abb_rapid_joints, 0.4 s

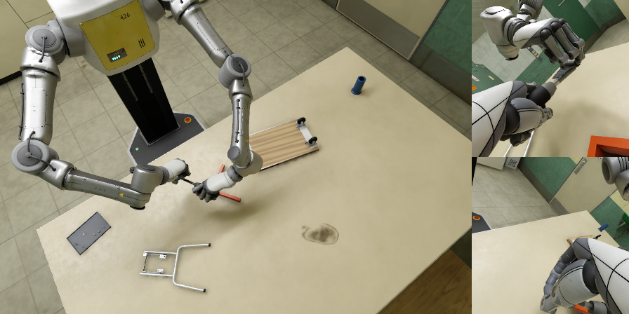R joints 61 46 -76 78 -64 57 96, 581 -89 850, 7 2 -100, -34 94 0, 0, tips 19 45 123, 20 57 124, 7 48 74, -11 44 66. L joints 63 21 -58 50 123 -60 -91, 706 -35 823, 6 -39 -92, 24 90 -37, 0, tips 25 -81 121, 25 -82 100, 6 -52 86, -12 -40 78. Torso joints 743. Base. Camera 1122 -135 1894, -41 23 -88, 57 82 -5
T_ROB_R: MoveAbsJ [61.1,45.7,-76.5,78.0,-64.1,56.6,96.4], vmax, fine, tool0;
T_ROB_R: g_MoveTo 0.0;
T_ROB_R: Set_thumb [18.8,45.5,122.8];
T_ROB_R: Set_index [19.7,57.0,123.6];
T_ROB_R: Set_middle [7.3,47.5,74.2];
T_ROB_R: Set_ring [-11.0,44.4,65.9];
T_ROB_L: MoveAbsJ [63.0,20.7,-58.0,49.8,122.9,-60.1,-90.6], vmax, fine, tool0;
T_ROB_L: g_MoveTo 0.0;
T_ROB_L: Set_thumb [24.8,-81.4,121.0];
T_ROB_L: Set_index [24.9,-82.4,99.7];
T_ROB_L: Set_middle [5.7,-51.6,86.5];
T_ROB_L: Set_ring [-12.0,-39.7,77.6];
Set_torso [742.7];
Set_base [0.0,0.0,0.0];

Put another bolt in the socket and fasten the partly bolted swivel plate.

T_ROB_R: MoveAbsJ [64.4,45.6,-79.4,79.7,-68.7,55.2,102.6], vmax, fine, tool0;
T_ROB_R: Set_thumb [18.7,49.0,121.3];
T_ROB_R: Set_index [20.0,55.1,122.8];
T_ROB_R: Set_middle [7.3,47.5,74.1];
T_ROB_R: Set_ring [-11.0,44.4,65.8];
T_ROB_L: MoveAbsJ [65.2,22.2,-63.3,52.7,122.5,-57.9,-84.1], vmax, fine, tool0;
T_ROB_L: Set_thumb [28.6,-95.4,109.7];
T_ROB_L: Set_index [24.6,-77.0,98.3];
T_ROB_L: Set_middle [5.7,-50.9,81.8];
T_ROB_L: Set_ring [-12.3,-41.4,72.1];
Set_base [0.0,-0.2,0.0];
